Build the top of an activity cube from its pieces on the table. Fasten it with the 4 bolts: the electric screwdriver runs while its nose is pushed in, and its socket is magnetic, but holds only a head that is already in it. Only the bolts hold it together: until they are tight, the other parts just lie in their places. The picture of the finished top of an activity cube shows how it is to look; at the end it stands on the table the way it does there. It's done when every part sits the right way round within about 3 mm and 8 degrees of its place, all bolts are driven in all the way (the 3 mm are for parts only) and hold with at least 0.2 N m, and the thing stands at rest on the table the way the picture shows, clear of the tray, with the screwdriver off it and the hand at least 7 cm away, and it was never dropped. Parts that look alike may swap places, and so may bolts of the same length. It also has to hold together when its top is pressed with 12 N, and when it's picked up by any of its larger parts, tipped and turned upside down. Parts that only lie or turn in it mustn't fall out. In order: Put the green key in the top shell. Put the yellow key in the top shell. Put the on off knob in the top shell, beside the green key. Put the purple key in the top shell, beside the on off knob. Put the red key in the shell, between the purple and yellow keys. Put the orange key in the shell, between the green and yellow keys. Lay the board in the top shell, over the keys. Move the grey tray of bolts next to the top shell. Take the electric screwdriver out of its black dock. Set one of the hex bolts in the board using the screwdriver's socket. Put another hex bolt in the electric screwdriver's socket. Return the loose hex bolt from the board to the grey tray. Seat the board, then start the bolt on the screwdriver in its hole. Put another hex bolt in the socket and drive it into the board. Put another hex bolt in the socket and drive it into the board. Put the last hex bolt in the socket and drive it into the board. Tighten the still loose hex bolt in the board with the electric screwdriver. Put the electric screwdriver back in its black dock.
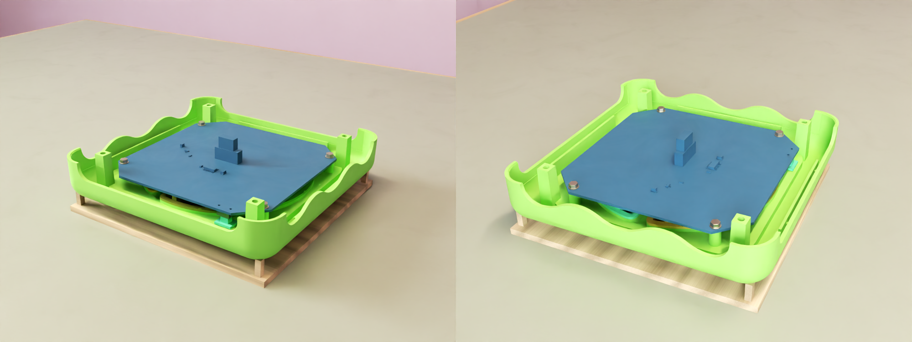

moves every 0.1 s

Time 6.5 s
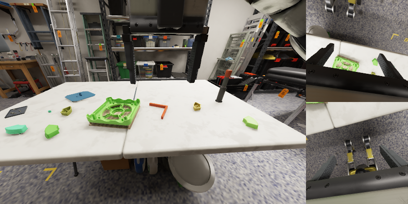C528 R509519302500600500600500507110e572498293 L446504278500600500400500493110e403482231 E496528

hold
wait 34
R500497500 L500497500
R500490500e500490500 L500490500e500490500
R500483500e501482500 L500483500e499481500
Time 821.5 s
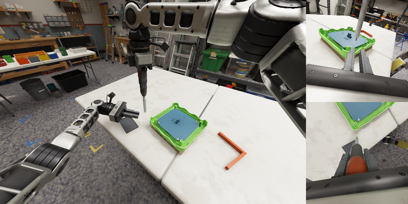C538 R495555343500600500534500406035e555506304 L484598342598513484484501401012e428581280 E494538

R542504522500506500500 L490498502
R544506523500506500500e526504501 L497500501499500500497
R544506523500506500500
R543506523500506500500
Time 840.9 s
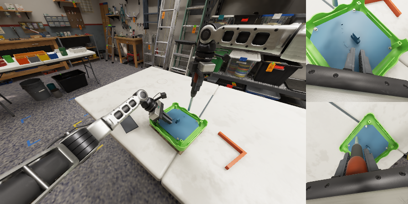C538 R556566355500600501511501401035e595513297 L529610342573567488484500401011e450574288 E494538

R530499466
R525502473
R515508484
R507509493
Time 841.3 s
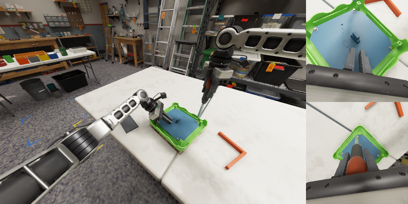C538 R565568345500600500511500401035e608514288 L529610342573567488484500401011e450574288 E494538

hold
hold
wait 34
R499500500
R497505500
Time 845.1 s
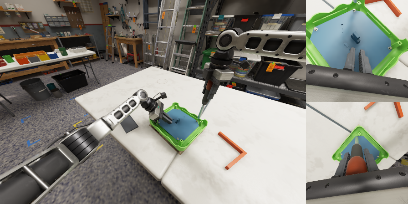C538 R565569345500600500511500401035e609515287 L529610342573567488484500401011e450574288 E494538

R495509499e498499502
R497509499
R499506500
R500506500
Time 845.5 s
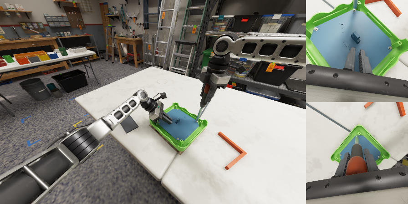C538 R564573344500600500511500401035e608516288 L528610342573567488484500401011e450574288 E494538

R500506500
R500506500
R500506500
hold
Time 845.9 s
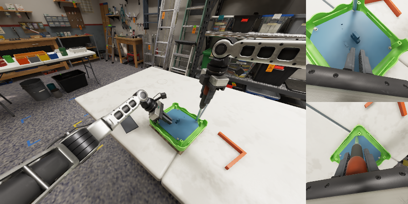C538 R564575345500600500511500401035e609517288 L528611342573567488484500401011e450574288 E494538

hold
hold
hold
R500501500
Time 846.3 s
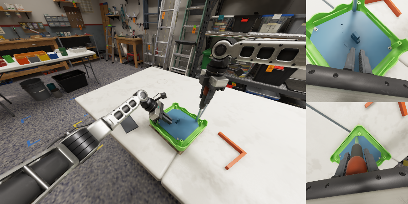C538 R564575345500600500511500401035e609517288 L529610342573567488484500401011e450574288 E494538

R500499500
R500499500
hold
hold
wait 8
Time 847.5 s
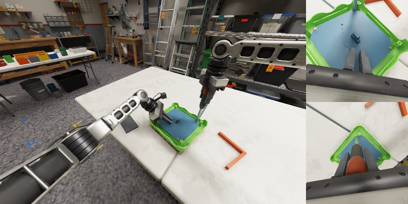C538 R564575344500600500511500401035e609517288 L529610342573567488484500401011e450574288 E494538

hold
hold
hold
hold
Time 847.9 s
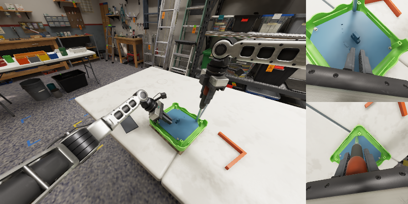C538 R564575344500600500511500401035e609517288 L529610342573567488484500401011e450574288 E494538

hold
R500501500
R500503500
R500505500
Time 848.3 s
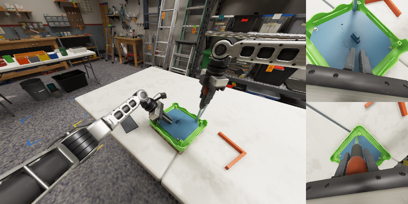C538 R564575345500600500511500401035e609517288 L529610342573567488484500401011e450574288 E494538

R500507500
hold
hold
hold
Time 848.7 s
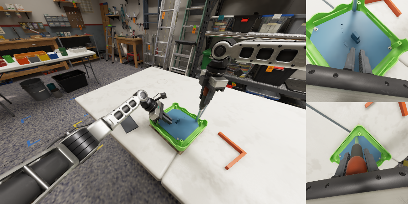C538 R564576345500600500511500401035e609517288 L529611342573567488484500401011e450574288 E494538

hold
R500505500
hold
hold
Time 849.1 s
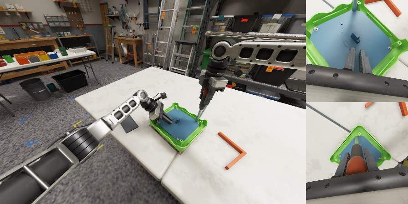C538 R564576345500600500511500401035e609517288 L529610342573567488484500401011e450574288 E494538

hold
R500505500
hold
hold
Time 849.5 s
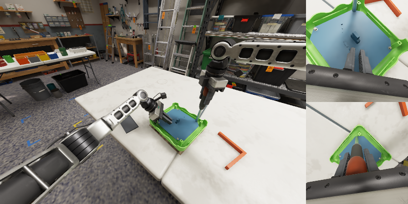C538 R564576345500600500511500401035e609517289 L529610342573567488484500401011e450574288 E494538

R500505500
hold
hold
R500505500
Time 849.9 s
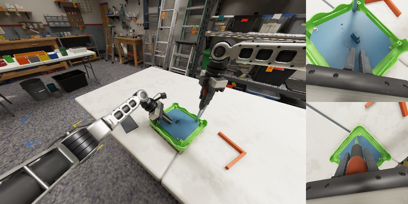C538 R564576345500600500512500401035e608517289 L529610342573567488484500401011e450574288 E494538

hold
hold
hold
R500505500
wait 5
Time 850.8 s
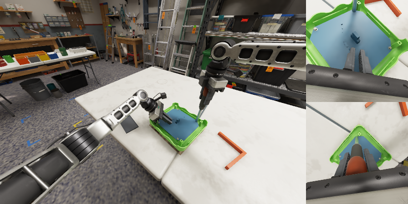C538 R564577345500600500511500401035e609517289 L529610342573567488484500401011e450574288 E494538

R500502500
R500500500
hold
R500502500
